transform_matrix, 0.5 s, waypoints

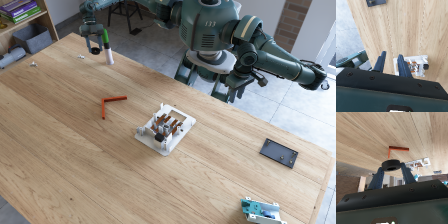R 369 -446 210, 43 51 -74, -87 46 -19, 45. L 331 310 266, 0 0 -100, 94 -35 0, 31. Base. Camera 1104 520 1027, -55 -38 -75, -57 82 0
right matrix: -0.249 -0.866 0.434 0.369 -0.723 0.464 0.512 -0.446 -0.645 -0.186 -0.741 0.210; gripper: 0.045
left matrix: 0.350 0.937 -0.001 0.331 0.937 -0.350 0.001 0.310 0.000 -0.002 -1.000 0.266; gripper: 0.031
base: 0.000 0.000 0.000

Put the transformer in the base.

right matrix: 0.194 -0.860 0.472 0.388 -0.923 0.003 0.384 -0.314 -0.332 -0.510 -0.793 0.191; gripper: 0.035
left matrix: 0.350 0.937 -0.001 0.331 0.937 -0.350 0.001 0.310 0.000 -0.001 -1.000 0.267
